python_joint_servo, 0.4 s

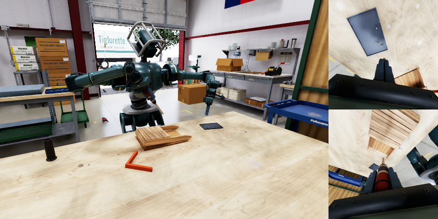R joints 89 58 -71 124 -67 72 -58, 358 -100 275, 0 58 -82, -82 -47 -33, 30. L joints 71 79 -76 116 -88 80 79, 381 325 114, 1 -19 -98, 69 -71 14, 2. Torso joints 345. Base. Camera 1267 -503 512, -84 46 -30, 48 88 1
right.servo_j([1.558, 1.005, -1.245, 2.171, -1.162, 1.261, -1.005])
right.gripper.move(0.030)
left.servo_j([1.232, 1.372, -1.332, 2.024, -1.527, 1.395, 1.384])
left.gripper.move(0.002)
torso.move(0.345)
base.move(0.000, 0.000, 0.000)

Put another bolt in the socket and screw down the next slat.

right.servo_j([1.556, 1.007, -1.246, 2.172, -1.163, 1.259, -1.007])
right.gripper.move(0.000)
left.servo_j([1.228, 1.298, -1.348, 2.105, -1.467, 1.271, 0.923])
left.gripper.move(0.000)
torso.move(0.346)
